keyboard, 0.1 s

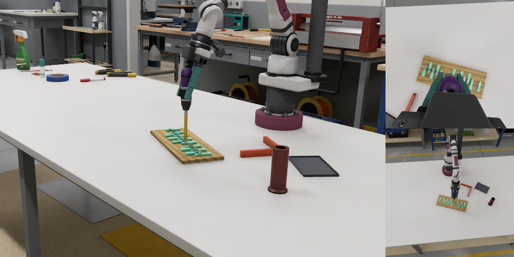R -18 285 1361, -29 94 -18, -53 0 85, 32. Camera 1213, 1 27 96, 100 -2 0

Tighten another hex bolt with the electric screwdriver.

> x6
